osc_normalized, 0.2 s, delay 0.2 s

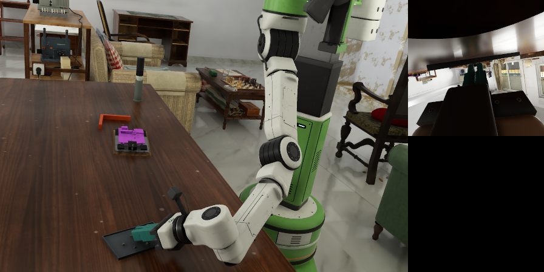R 891 -27 25, 14 -87 -47, 99 16 0, 6. Base. Camera 1533 517 629, -79 -49 -36, -56 81 13

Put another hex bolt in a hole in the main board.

[-0.124, -0.112, 0.112, 0.091, -0.007, -0.189, 1.00, 0.000, 0.000, 0.000]
